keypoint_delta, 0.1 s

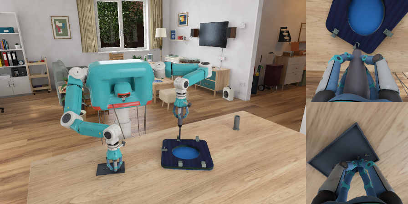R -213 688 944, 0 100 -1, 31 0 -95, 0, tips 0 -4 122, 4 0 122, 0 6 123, -6 0 123. L 163 508 1217, 0 100 2, -30 1 -95, 22, tips 0 17 122, 18 0 122, 0 -18 122, -17 0 122. Base. Camera 703, -1 32 95, 100 2 0

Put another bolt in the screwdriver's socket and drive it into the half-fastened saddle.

R500493501t500520485i472500476m500469474r531500474 L501500500504500514495501486t500470477i458497461m499543457r542497459 B500500500
